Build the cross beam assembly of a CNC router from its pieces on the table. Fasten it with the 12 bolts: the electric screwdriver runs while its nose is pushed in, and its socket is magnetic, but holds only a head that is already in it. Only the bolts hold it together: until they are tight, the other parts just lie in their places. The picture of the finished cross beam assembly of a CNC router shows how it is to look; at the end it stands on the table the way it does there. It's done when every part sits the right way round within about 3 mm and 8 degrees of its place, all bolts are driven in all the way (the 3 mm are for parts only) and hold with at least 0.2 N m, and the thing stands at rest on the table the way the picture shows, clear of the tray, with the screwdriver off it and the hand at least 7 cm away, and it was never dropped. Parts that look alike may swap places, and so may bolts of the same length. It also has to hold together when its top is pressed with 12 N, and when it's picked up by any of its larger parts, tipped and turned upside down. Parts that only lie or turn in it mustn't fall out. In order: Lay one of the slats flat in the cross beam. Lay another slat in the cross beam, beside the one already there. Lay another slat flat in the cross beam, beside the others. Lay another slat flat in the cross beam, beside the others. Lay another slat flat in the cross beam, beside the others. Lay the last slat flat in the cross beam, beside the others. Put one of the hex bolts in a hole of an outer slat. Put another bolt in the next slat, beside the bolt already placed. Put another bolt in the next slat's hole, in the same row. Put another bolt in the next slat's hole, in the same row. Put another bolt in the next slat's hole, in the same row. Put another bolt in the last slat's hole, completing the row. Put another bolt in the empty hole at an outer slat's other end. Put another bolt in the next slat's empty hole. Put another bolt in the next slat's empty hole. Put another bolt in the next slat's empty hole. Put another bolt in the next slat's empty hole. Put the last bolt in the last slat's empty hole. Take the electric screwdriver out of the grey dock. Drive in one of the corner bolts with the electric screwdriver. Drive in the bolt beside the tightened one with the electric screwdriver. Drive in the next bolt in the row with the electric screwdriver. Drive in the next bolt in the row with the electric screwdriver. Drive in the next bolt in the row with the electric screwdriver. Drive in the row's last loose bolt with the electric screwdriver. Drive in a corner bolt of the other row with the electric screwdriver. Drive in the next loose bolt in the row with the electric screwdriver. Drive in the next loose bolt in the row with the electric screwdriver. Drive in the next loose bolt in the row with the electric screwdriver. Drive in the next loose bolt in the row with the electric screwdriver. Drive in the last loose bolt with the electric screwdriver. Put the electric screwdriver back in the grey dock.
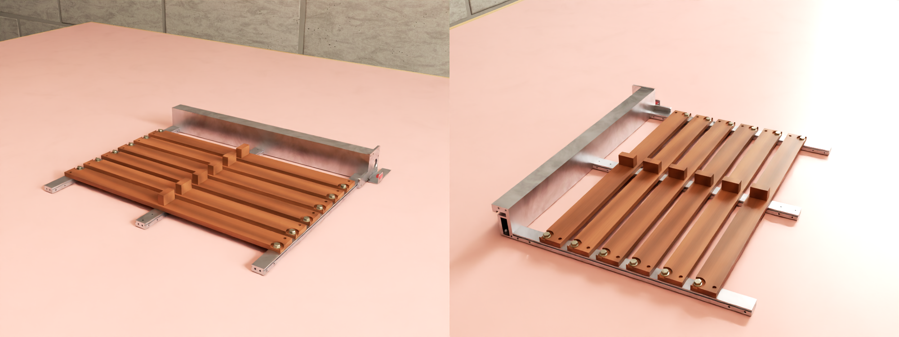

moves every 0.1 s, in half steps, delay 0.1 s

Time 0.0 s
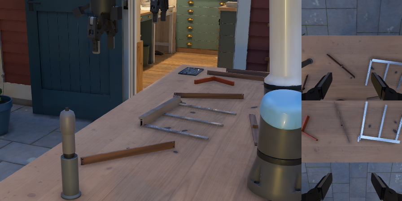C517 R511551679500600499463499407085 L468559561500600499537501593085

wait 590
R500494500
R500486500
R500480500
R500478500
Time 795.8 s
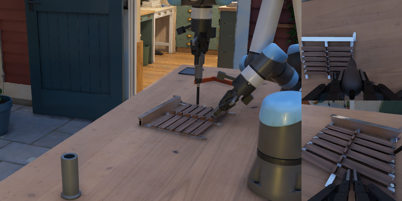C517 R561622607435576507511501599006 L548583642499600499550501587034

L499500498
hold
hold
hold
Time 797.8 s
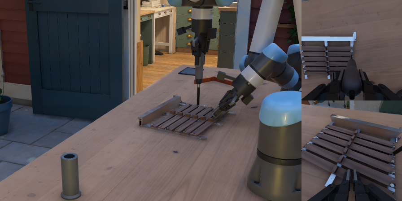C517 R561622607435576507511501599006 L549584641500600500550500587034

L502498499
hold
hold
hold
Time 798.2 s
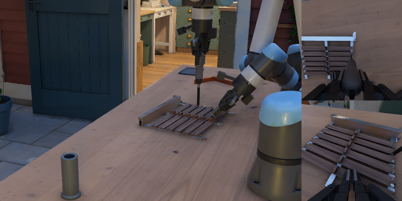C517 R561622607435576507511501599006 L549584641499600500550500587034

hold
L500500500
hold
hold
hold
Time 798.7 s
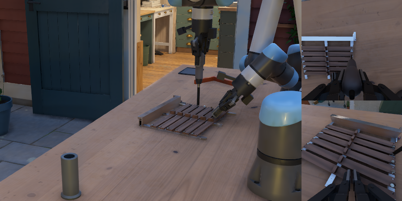C517 R561622607435576507511501599006 L549584641500600500550500587034

hold
hold
hold
L502504499
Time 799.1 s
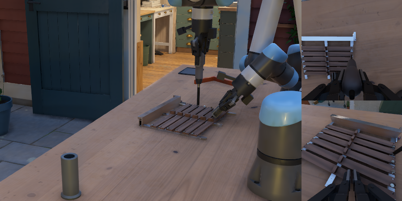C517 R561622607435576507511501599006 L549584641500600500550500587034

L502510499
L500512500
L500510500
hold
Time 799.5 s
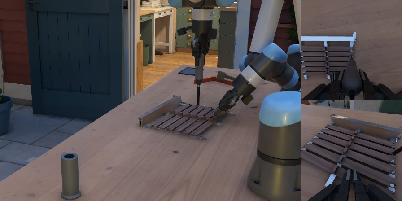C517 R561622607435576507511501599006 L549584641499600500550500587034

L501510497
hold
hold
hold
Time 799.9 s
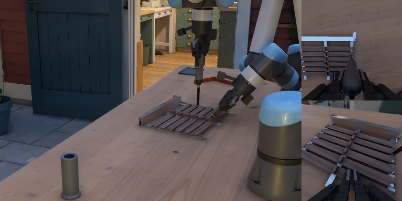C517 R561622607435576507511501599006 L549585641499600500550500587034

hold
hold
hold
hold
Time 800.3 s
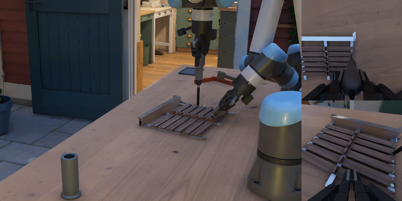C517 R561622607435576507511501599006 L549585641499600500550500587034

hold
hold
L502508499
L502510499
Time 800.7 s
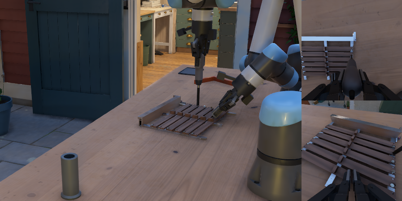C517 R561622607435576507511501599006 L549585641499600500550500587034

hold
hold
hold
L500510500
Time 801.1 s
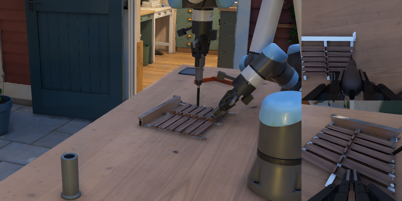C517 R561622607435576507511501599006 L549585641499600500550500587034

hold
hold
hold
L501510497
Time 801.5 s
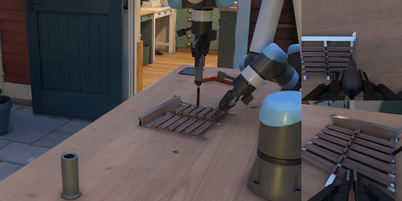C517 R561622607435576507511501599006 L549585641499600500550500587034

hold
hold
hold
L502510499
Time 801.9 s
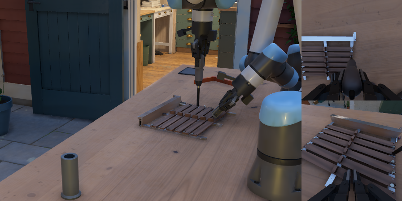C517 R561622607435576507511501599006 L549586641499600500550500587034

hold
hold
L500510500
hold
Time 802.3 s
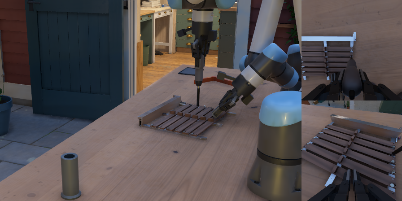C517 R561622607435576507511501599006 L549586641499600500550500587034

hold
L501510497
hold
hold
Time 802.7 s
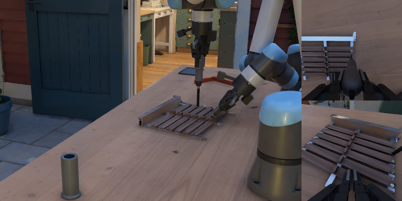C517 R561622607435576507511501599006 L549586641499600500550500587034

hold
hold
L500510500
hold
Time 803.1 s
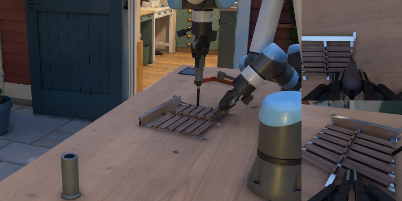C517 R561622607435576507511501599006 L549586641499600500550500587034

hold
hold
hold
hold
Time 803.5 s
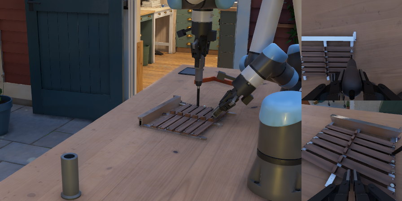C517 R561622607435576507511501599006 L549586641499600500550500587034

hold
hold
hold
hold
hold
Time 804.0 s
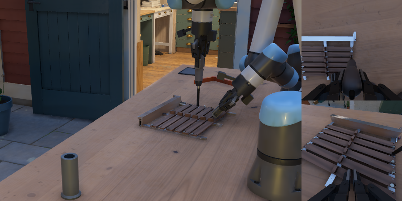C517 R561622607435576507511501599006 L549586641499600500550500587034

hold
hold
hold
hold
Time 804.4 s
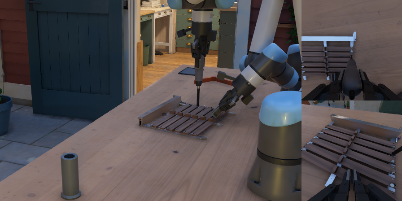C517 R561622607435576507511501599006 L549586641499600500550500587034

hold
hold
hold
hold
hold
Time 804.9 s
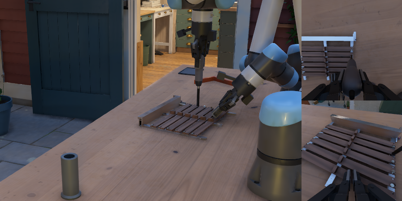C517 R561622607435576507511501599006 L549586641500600500550500587034

hold
hold
hold
hold
hold
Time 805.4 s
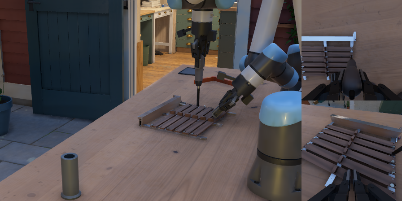C517 R561622607435576507511501599006 L549586641500600500550500587034

hold
hold
hold
hold
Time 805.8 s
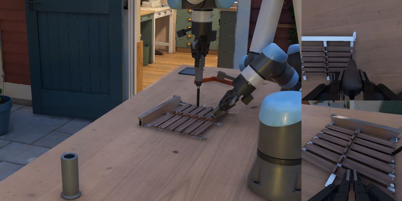C517 R561622607435576507511501599006 L549586641500600500550500587034

hold
hold
hold
hold
hold
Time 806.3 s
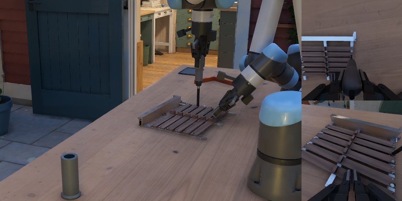C517 R561622607435576507511501599006 L549586641500600500550500587034

hold
hold
hold
hold
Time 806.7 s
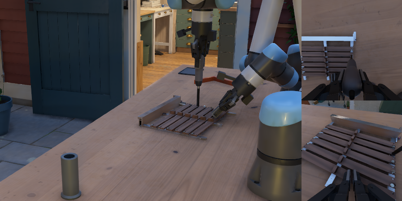C517 R561622607435576507511501599006 L549586641500600500550500587034

hold
hold
hold
hold
hold
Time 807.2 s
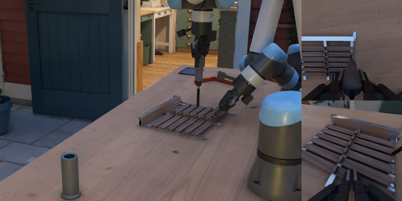C517 R561622607435576507511501599006 L549586641500600500550500587034

hold
hold
hold
hold
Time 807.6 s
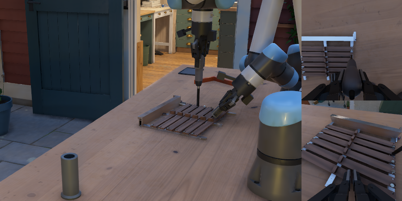C517 R561622607435576507511501599006 L549586641500600500550500587034

hold
hold
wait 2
L502510499
L502506499
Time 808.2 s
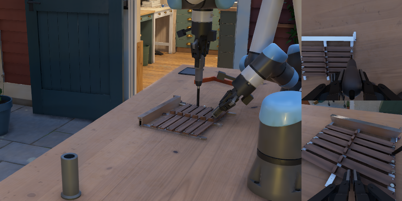C517 R561622607435576507511501599006 L549586641500600500550500587034

L502500499
L502490499
L502482499
L508480494
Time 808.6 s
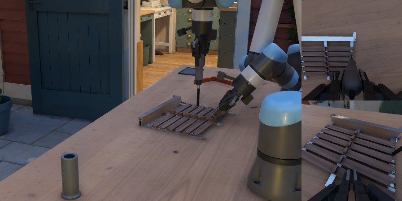C517 R561622607435576507511501599006 L549585641499600500550500587034

L515480491
L517490490
L515496491
L513498494
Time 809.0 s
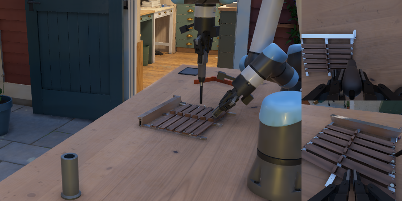C517 R561622607435576507511501599006 L551582640500600500550500587034

L507496497
hold
L500500500
hold
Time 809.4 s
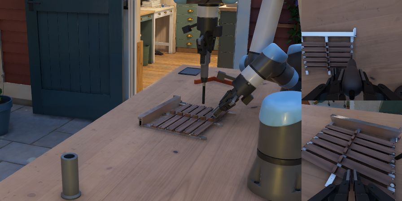C517 R561622607435576507511501599006 L553582638500600499550500587034

hold
hold
hold
hold
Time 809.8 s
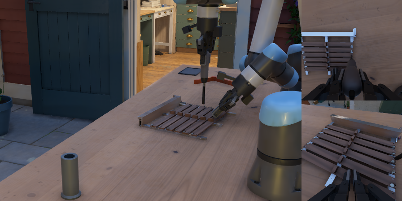C517 R561622607435576507511501599006 L553582639500600499550500587034

hold
hold
hold
hold
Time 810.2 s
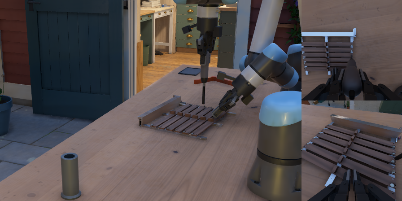C517 R561622607435576507511501599006 L553582639500600499550500587034

hold
hold
hold
hold
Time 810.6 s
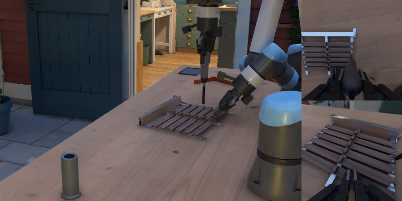C517 R561622607435576507511501599006 L553582639500600499550500587034

hold
hold
hold
hold
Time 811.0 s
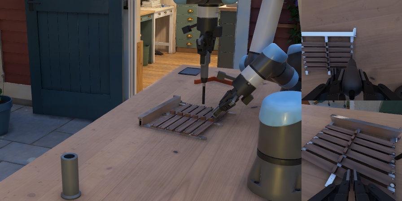C517 R561622607435576507511501599006 L553582639500600499550500587034

hold
hold
hold
hold
hold
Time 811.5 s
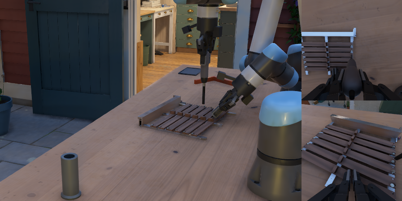C517 R561622607435576507511501599006 L553582639500600499550500587034

hold
hold
hold
hold
hold
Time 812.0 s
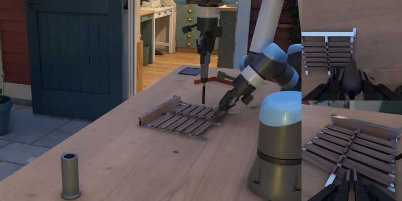C517 R561622607435576507511501599006 L553582639500600499550500587034

hold
hold
hold
hold
hold
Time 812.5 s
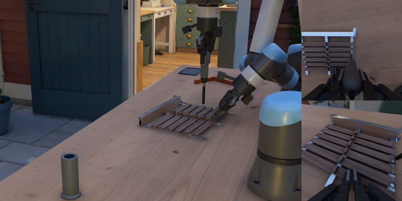C517 R561622607435576507511501599006 L553582639500600499550500587034

hold
hold
hold
hold
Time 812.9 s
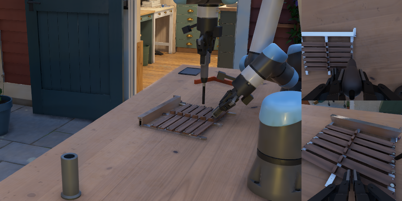C517 R561622607435576507511501599006 L553582639500600499550500587034

hold
hold
hold
hold
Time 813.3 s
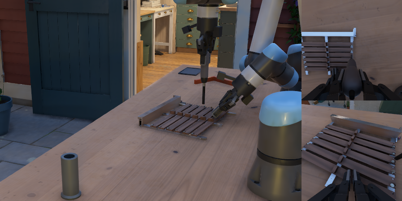C517 R561622607435576507511501599006 L553582639500600499550500587034

hold
hold
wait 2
L499498498
L501498497
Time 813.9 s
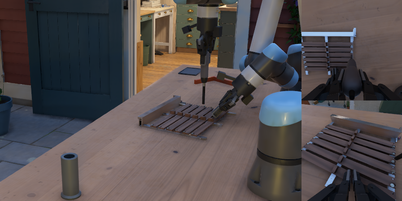C517 R561622607435576507511501599006 L553582639500600499550500587034

L505498496
L505500496
L505504496
L503506496
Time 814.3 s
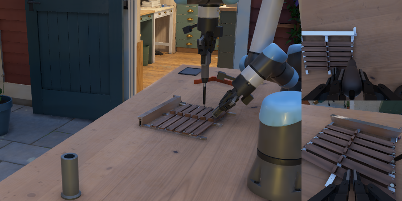C517 R561622607435576507511501599006 L554582638500600500550500587034

L501504497
L499504498
L502504499
L504502500
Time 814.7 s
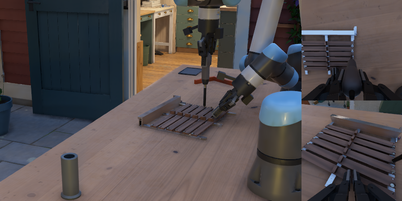C517 R561622607435576507511501599006 L554583637500600500550500587034

L507500501
L506500504
L503500505
L501500506
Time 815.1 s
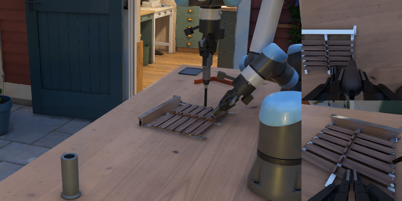C517 R561622607435576507511501599006 L555584637500600499550501587034

L498500505
L495500503
L496498500
L497498499
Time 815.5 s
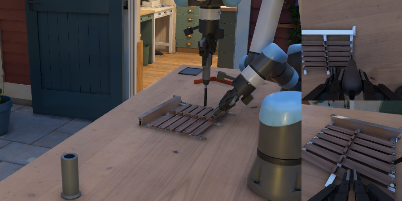C517 R561622607435576507511501599006 L555584638500600499550501587034

L499498498
L501500497
hold
hold
